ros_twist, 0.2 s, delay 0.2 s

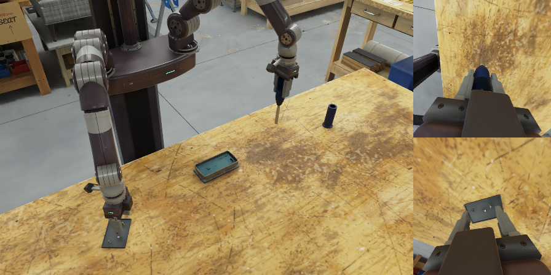R 531 -326 835, -2 1 -100, 77 -64 -2, 60. L 462 384 1048, 1 0 -100, 100 0 1, 37. Base. Camera 1256 -453 1767, -65 41 -65, 53 85 0

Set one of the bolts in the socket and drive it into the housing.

right_twist: {linear: {x: 0.010, y: -0.006, z: -0.025}, angular: {x: 0.00, y: -0.03, z: -0.20}}
right_gripper: {position: 0.060}
left_twist: {linear: {x: 0.000, y: 0.000, z: 0.000}, angular: {x: 0.00, y: 0.00, z: 0.00}}
left_gripper: {position: 0.027}
cmd_vel: {linear: {x: 0.000, y: 0.000}, angular: {z: 0.00}}
